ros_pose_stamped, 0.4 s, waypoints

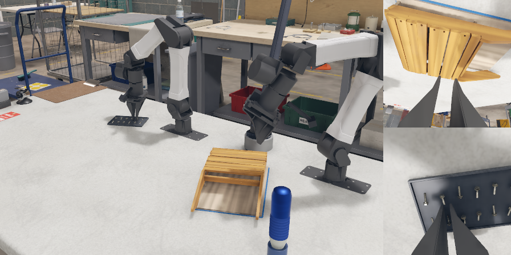R 107 -523 22, -1 -3 -100, 53 -85 2, 9. L 237 143 154, 20 -46 -86, 90 43 -2, 19. Camera 1151 657 618, -71 -59 -38, -64 77 -2
right_pose: {position: {x: 0.1070, y: -0.5235, z: 0.0223}, orientation: {x: 0.961, y: 0.275, z: -0.009, w: 0.015}}
right_gripper: {position: 0.0093}
left_pose: {position: {x: 0.2366, y: 0.1433, z: 0.1536}, orientation: {x: 0.512, y: 0.818, z: -0.147, w: 0.217}}
left_gripper: {position: 0.0191}

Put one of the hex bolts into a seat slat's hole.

right_pose: {position: {x: 0.1070, y: -0.5205, z: 0.0151}, orientation: {x: 0.961, y: 0.275, z: -0.005, w: -0.002}}
left_pose: {position: {x: 0.2368, y: 0.1432, z: 0.1540}, orientation: {x: 0.512, y: 0.817, z: -0.145, w: 0.221}}
